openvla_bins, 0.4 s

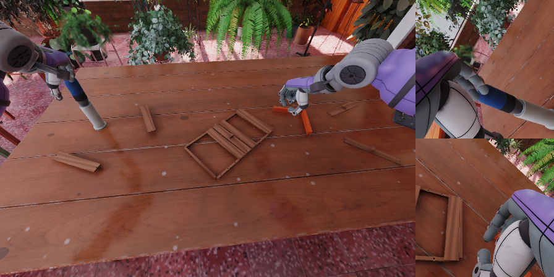R 257 -93 530, 0 64 77, -29 -73 61, 5, tips 17 33 107, 18 61 108, 7 44 74, -10 40 66. L -406 -147 462, -42 47 78, 5 87 -49, 58, tips 15 -10 124, 21 -83 125, 4 -83 125, -12 -84 122. Base. Head -5 50. Camera 479, 0 -64 -77

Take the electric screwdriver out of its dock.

128 128 128 128 128 128 12 128 128 128 128 128 128 128 128 128 128 128 128 113 103 139 120 146 77 155 128 128 128 128 128 128 128 128 128 128 128 128 128 128 128 128 128
